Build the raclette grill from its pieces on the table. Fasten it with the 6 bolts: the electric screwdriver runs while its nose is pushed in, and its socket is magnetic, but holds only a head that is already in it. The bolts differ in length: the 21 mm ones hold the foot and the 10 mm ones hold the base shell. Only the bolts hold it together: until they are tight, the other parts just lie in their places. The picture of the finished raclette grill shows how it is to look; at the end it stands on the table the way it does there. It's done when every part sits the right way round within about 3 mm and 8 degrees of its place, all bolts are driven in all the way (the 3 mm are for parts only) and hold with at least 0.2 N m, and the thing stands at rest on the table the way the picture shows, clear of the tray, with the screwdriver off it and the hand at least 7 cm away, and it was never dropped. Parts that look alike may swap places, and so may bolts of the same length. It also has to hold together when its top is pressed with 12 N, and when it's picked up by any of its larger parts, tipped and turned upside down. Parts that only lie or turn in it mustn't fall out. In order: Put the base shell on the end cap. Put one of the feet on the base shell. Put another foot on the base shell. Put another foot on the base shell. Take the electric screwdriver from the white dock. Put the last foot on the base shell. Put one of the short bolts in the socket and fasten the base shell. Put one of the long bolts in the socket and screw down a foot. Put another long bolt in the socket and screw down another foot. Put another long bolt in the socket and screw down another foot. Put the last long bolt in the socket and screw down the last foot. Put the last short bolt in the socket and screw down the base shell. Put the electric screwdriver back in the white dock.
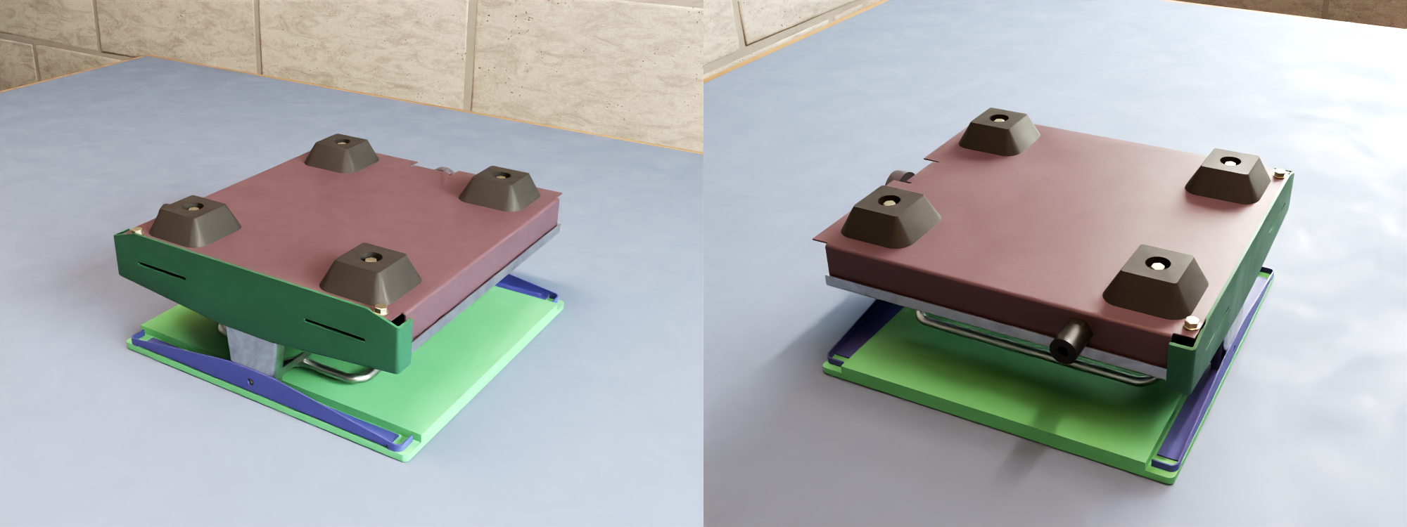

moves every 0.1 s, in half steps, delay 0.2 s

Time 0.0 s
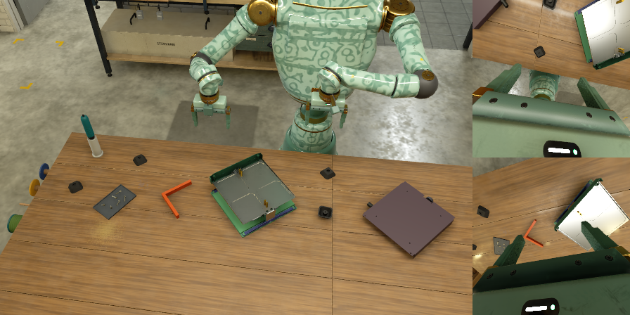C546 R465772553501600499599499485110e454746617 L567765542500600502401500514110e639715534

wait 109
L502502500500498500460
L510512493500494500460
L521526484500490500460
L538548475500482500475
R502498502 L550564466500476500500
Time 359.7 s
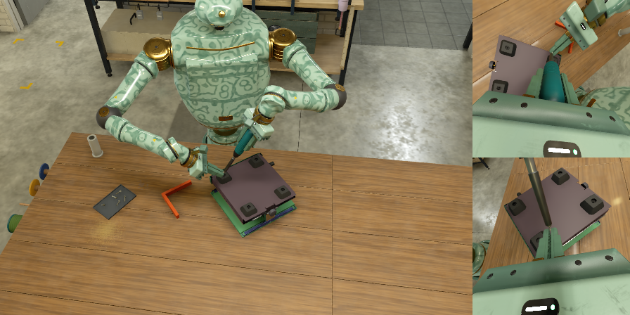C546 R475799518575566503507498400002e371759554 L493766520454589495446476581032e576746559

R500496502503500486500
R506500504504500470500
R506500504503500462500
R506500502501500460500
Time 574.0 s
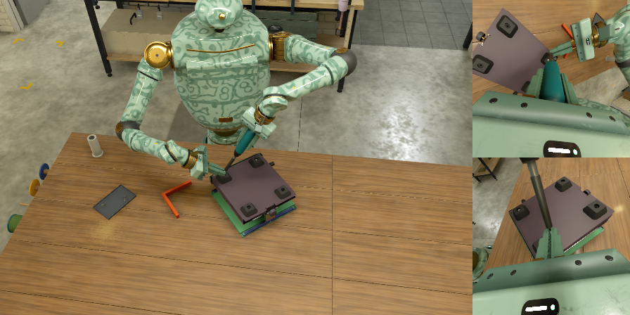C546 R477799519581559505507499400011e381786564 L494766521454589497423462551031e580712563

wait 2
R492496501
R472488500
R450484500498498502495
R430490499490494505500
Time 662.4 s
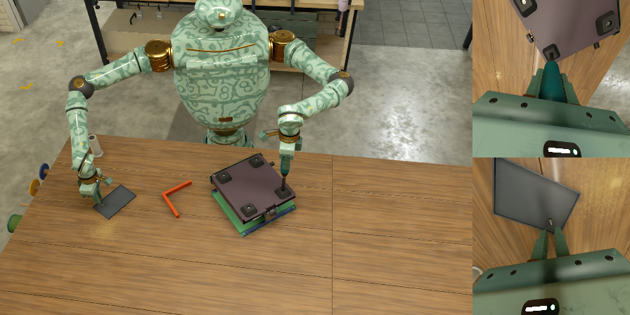C546 R352834516499600499491499400014e344744579 L531779507501600498517502598031e581734560

L502508500
hold
hold
L500506502
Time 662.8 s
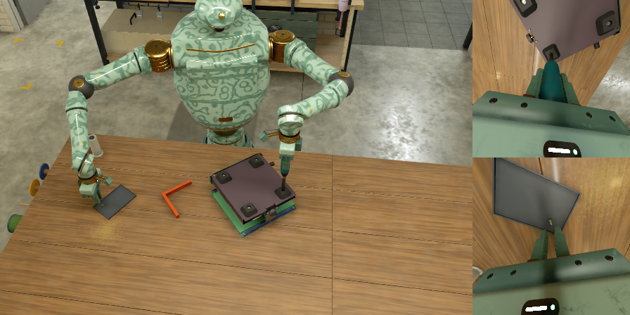C546 R352834516499600499491499400014e344744579 L531779507500600498517502598031e581734560

hold
hold
hold
hold
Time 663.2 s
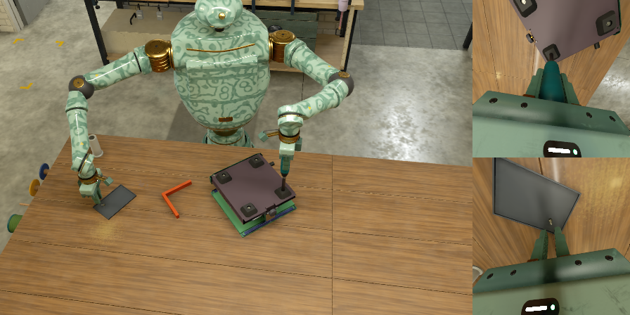C546 R352834516499600499491499400014e344744579 L531779507501600498517502598031e581734560

hold
hold
hold
L502508500
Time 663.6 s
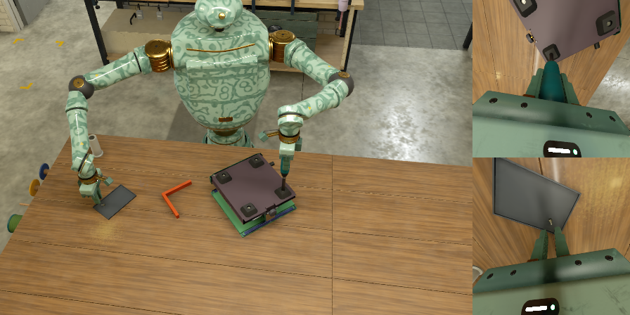C546 R352834516499600499491499400014e344744579 L531779507501600498517502598031e581734560

hold
hold
L500506502
L500508502
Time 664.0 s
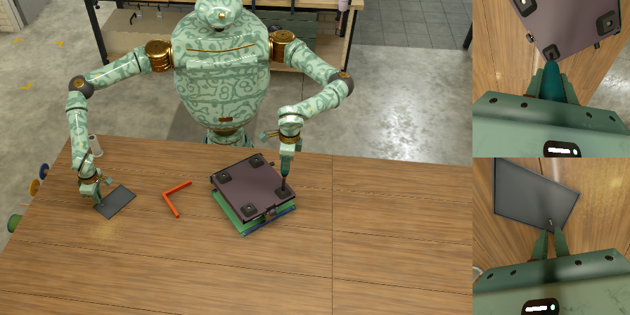C546 R352834516499600499491499400014e344744579 L531780507500600498517501598031e581734560

hold
hold
hold
hold
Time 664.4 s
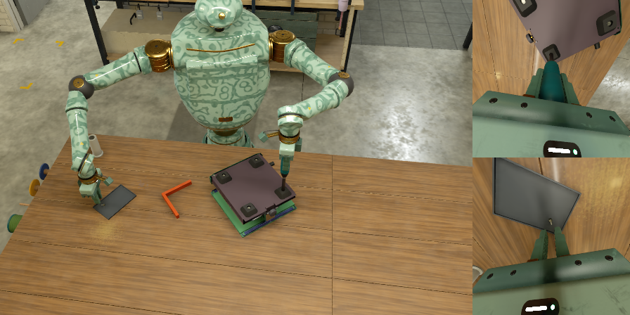C546 R352834516499600499491499400014e344744579 L531780507501600498517502598031e581735560

hold
hold
hold
hold
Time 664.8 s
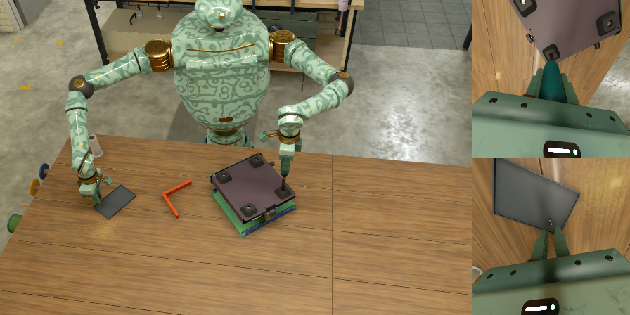C546 R352834516499600499491499400014e344744579 L531780507501600498517502598031e581735560

L500508502
hold
hold
L502508500
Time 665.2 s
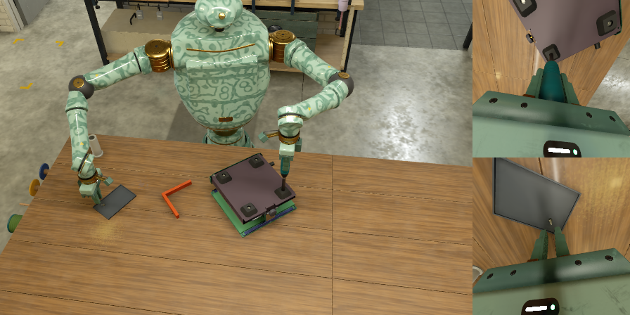C546 R352834516499600499491499400014e344744579 L531780507501600498517502598031e581735560

hold
hold
hold
L500508502
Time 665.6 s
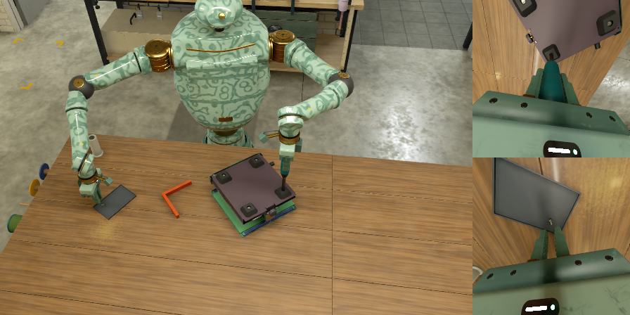C546 R352834516499600499491499400014e344744579 L531780507500600498517501598031e581735560

hold
hold
hold
hold
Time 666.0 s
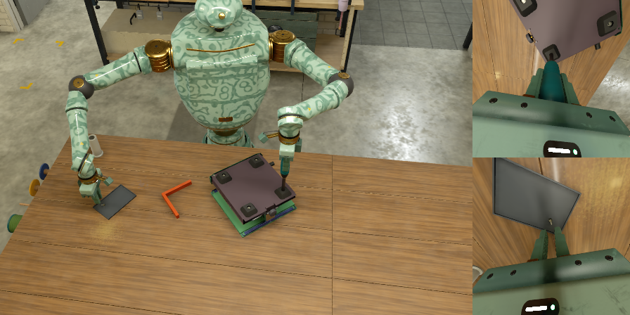C546 R352834516499600499491499400014e344744579 L531781507501600498516502599031e581735560

hold
hold
Le502474502
hold
hold
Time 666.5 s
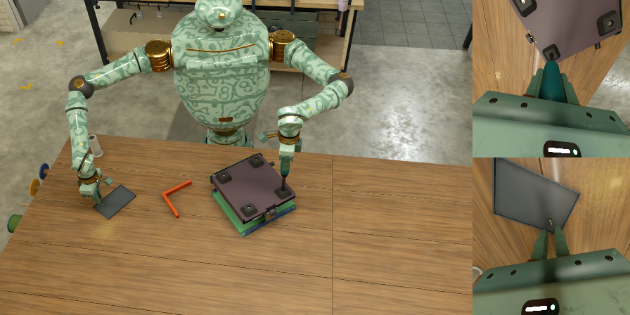C546 R352834516499600499491499400014e344744579 L531781507501600498517502598031e581735560

hold
hold
hold
hold
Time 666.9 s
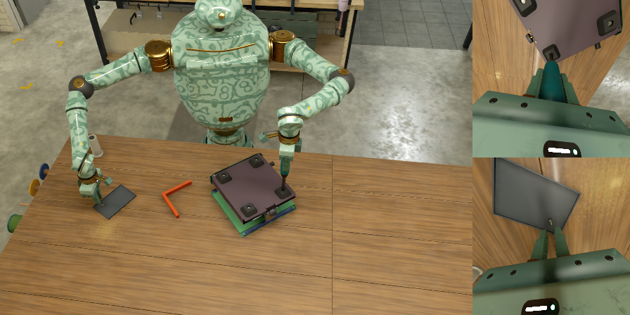C546 R352834516499600499491499400014e344744579 L531781507501600498517502598031e581731560

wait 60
R502500500
R506504498 L502504502
R512510497 L502498502
R518516497498500500500 L502490502
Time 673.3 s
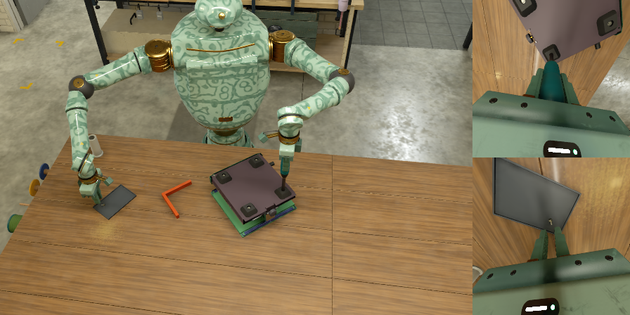C546 R352834516499600499491499400014e344744579 L531781507501600498517502598031e581731560

R518518499 L500482502
R514516499 L500466504
R506514500 L500452506
R500514500 L500458504
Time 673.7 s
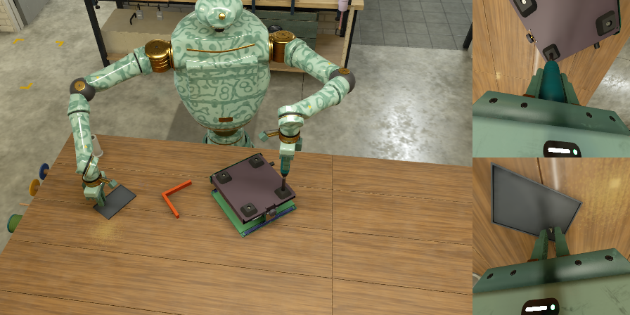C546 R355838515499600498491498400014e345745578 L531778507500600499517501598031e581730560

R500512500 L500470500
R500508500
R500504500 L500494500
hold
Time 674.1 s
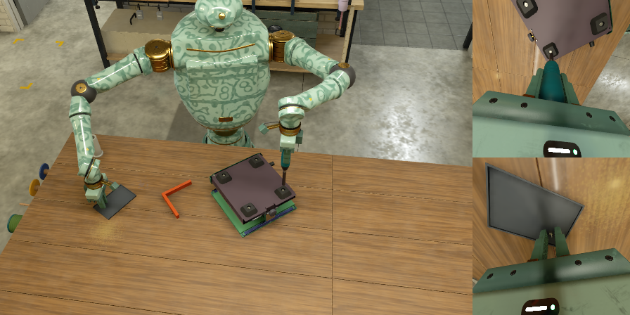C546 R356840515499600498491498400014e346747576 L531771508501600499517501598031e581725561

R500500502
R500500502500500500485
hold
hold
hold
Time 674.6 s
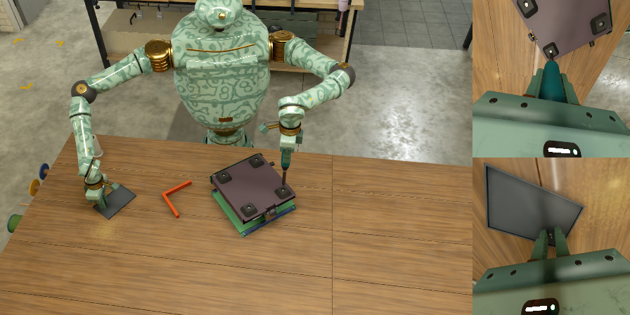C546 R356841515499600498491498400013e346747576 L531771508501600499517501598031e580725561

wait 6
R500496502
R500490502
R502486498
R509486491
R513492489
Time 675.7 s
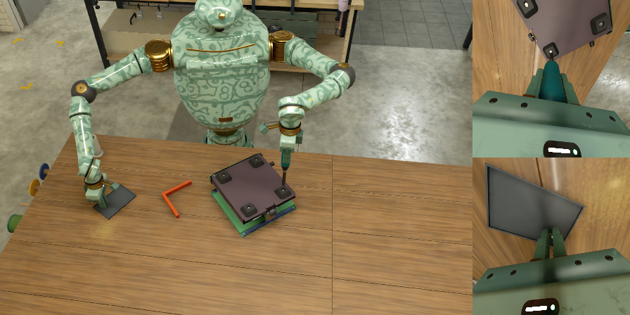C546 R356840515499600498491498400008e346747577 L531771508501600499517501598031e580725561

R508504495
R500512500
R498510500
R498506500
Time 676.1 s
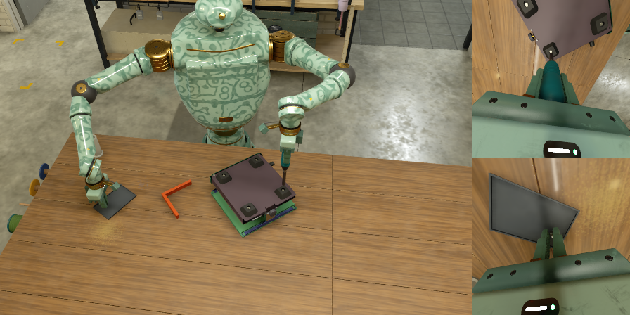C546 R358839513499600498491498400008e347746575 L531771508501600499517501598031e580725561

hold
R500500502500500500514
R500498502500500500507
hold
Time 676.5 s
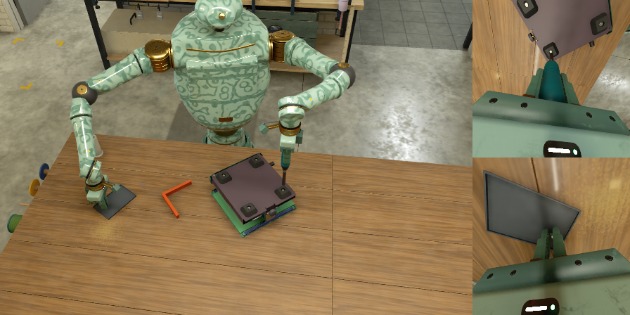C546 R357841513499600498491498400008e347747575 L531771508501600499517501598031e580725561

hold
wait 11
R500494500
R498486500500500500503
R494466500
